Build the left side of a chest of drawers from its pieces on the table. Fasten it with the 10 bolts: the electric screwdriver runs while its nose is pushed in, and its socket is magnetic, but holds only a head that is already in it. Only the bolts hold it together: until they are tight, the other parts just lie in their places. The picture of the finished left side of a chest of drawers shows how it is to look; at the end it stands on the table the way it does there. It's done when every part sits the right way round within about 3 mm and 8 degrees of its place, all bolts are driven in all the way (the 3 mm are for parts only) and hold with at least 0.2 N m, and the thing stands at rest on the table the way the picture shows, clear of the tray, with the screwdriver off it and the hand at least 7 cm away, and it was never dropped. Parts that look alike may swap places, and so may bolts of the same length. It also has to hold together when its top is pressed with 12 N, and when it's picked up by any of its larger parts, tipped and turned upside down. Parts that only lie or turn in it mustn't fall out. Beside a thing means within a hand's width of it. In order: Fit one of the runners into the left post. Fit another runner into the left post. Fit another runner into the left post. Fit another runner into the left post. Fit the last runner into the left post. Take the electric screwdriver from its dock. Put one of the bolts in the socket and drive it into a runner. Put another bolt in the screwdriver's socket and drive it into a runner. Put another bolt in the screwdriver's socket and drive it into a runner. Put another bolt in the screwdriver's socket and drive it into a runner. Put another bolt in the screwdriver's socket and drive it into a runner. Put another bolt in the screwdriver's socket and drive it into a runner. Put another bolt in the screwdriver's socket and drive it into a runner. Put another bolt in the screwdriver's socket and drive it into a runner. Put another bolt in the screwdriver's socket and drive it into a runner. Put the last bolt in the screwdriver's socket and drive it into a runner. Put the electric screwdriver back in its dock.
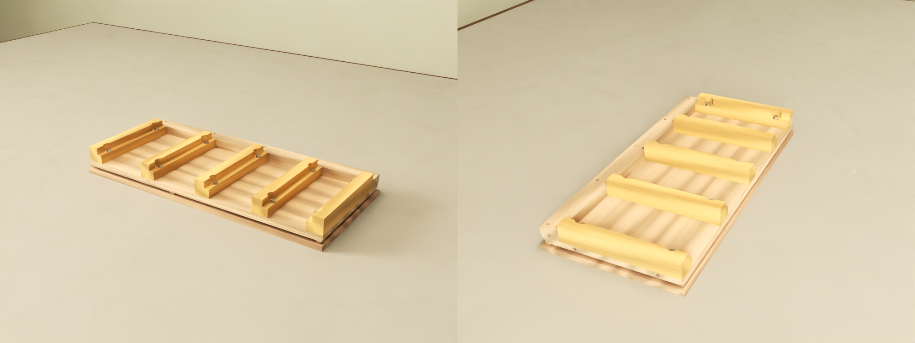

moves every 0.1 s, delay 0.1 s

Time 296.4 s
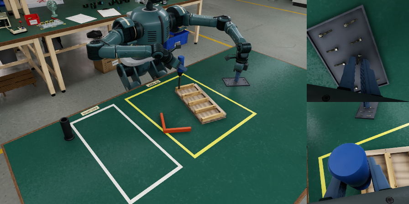C537 R542654536568564536547499412035e429616513 L631690564501600499552500585011e617623635

L501502500
hold
L500501500
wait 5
L500500500500500500489
hold
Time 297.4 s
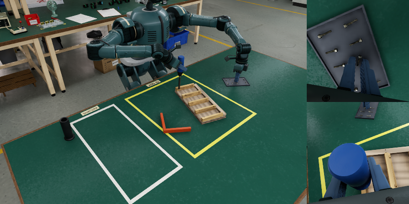C537 R542654536568564536547499412035e429616513 L631691564501600499552500585011e617624635

hold
L500501499
hold
hold
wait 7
L500498500
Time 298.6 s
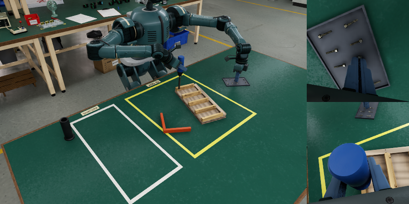C537 R542654536568564536547499412035e429616513 L631691564501600499552500585002e617624635

L500495500
L500488499
L500481499500499501500
L495477496498495504500
L489475492495489507500
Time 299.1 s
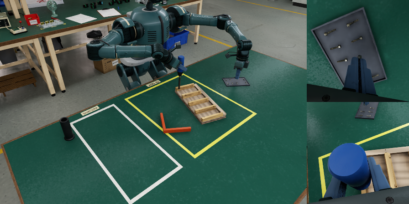C537 R542654536568564536547499412035e429616513 L630683563499600498549503587002e617621636

L481474486492482513500
L473475480489476519500e502497509
Re500501500 L467478476488473523500
L465480473489471526500e502507509
L465482473491472529500
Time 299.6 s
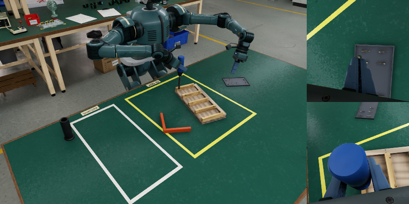C537 R542654536568564536547499412035e429616513 L614670552470591473500529596002e618621640

L464481472492473531500
L464486473495475533500
L465487474497477535500
L468489477498480534500
L473492481499484531500e499518502
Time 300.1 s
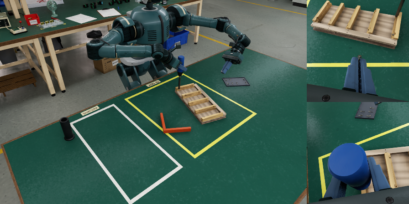C537 R542654536568564536547499412035e429615513 L595661538441559445442516580002e618630642

L480495486499489523500
L488497491500494514500
L494498495500497508500
hold
hold
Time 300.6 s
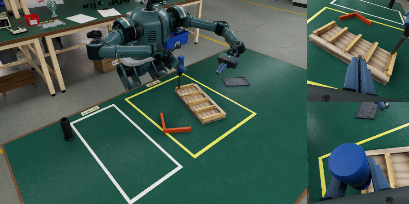C537 R542654536568564536547499412035e429616513 L589659534434543438431499572002e617635642

hold
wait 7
R500503500
R500499500
R501498497502500501500
R503500493506500502500
